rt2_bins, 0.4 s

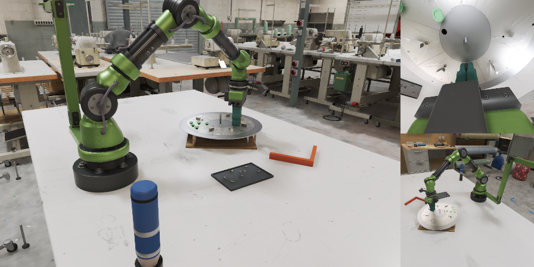R 487 38 65, 0 0 -100, 76 65 0, 6. Camera -172 -743 401, 51 79 -35, 84 -54 1

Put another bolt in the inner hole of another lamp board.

0 128 128 128 128 128 128 198
